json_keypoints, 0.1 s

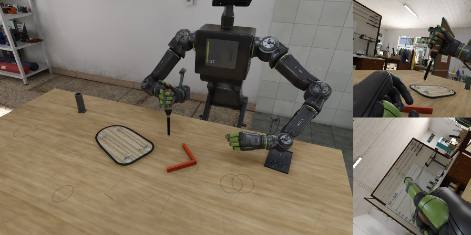R 571 -67 294, 74 62 27, 60 -79 16, 0, tips 66 95 80, 21 41 78, 5 35 71, -11 36 73, -29 50 77. L 470 141 89, -21 -88 -43, -74 43 -52, 3, tips 18 -34 107, 18 -60 108, 6 -43 74, -10 -40 66, -22 -39 60. Base. Camera 1330 255 728, -78 -32 -54, -38 93 0
{"right": {"points": [481.9, -141.4, 262.3, 564.7, -59.4, 292.6, 576.7, -75.1, 295.8], "thumb": [65.5, 95.2, 79.5], "index": [21.4, 41.5, 77.8], "middle": [5.0, 34.9, 71.0], "ring": [-11.0, 36.0, 72.8], "little": [-29.0, 50.1, 76.6]}, "left": {"points": [495.1, 246.2, 141.4, 461.2, 146.1, 83.4, 478.3, 136.0, 95.5], "thumb": [17.8, -33.7, 106.7], "index": [18.1, -60.5, 107.9], "middle": [6.4, -43.5, 74.0], "ring": [-9.8, -40.1, 65.7], "little": [-21.6, -38.9, 59.8]}, "base": [0.0, 0.0, 0.000]}

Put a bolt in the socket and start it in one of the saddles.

{"right": {"points": [519.0, -170.6, 261.2, 604.9, -89.3, 283.9, 616.7, -105.1, 286.9], "thumb": [64.1, 95.4, 80.6], "index": [21.4, 41.5, 74.9], "middle": [5.0, 36.2, 66.5], "ring": [-11.0, 36.5, 69.2], "little": [-28.9, 50.1, 76.1]}, "left": {"points": [494.8, 246.2, 141.2, 460.9, 145.9, 83.5, 477.8, 136.0, 95.4], "thumb": [17.8, -34.5, 106.7], "index": [18.1, -59.7, 107.8], "middle": [6.1, -43.3, 73.9], "ring": [-9.9, -40.5, 65.1], "little": [-21.5, -38.8, 59.7]}, "base": [0.1, 0.1, 0.000]}
